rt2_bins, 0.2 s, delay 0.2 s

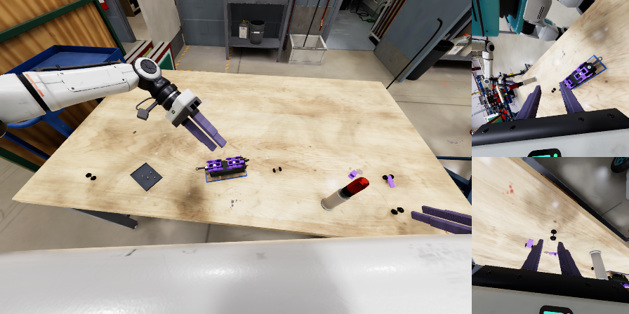R 248 -594 75, 59 20 -79, -32 95 0, 38. L 452 46 195, -37 -64 -67, 34 58 -74, 49. Base. Head -2 56. Camera 141 -3 584, 56 -2 -83, -4 -100 0

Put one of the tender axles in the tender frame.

0 128 128 128 128 128 128 179 128 128 128 128 128 128 158 128 128 128 128 128
